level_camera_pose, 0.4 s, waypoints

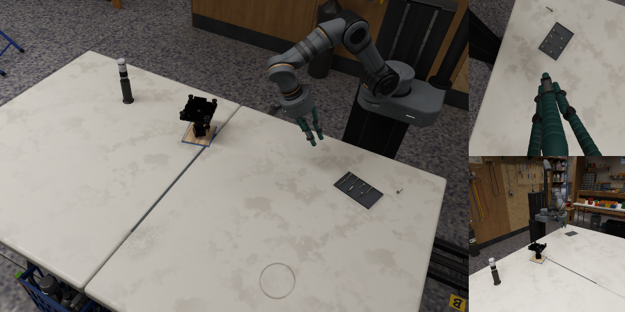R 313 934 1027, 49 87 -7, 45 -33 -83, 23. Base. Camera 1098, 3 71 71, 100 -4 0
R578733507549587493545467417023 B500500500

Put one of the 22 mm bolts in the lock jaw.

R611749496523597503580483443019
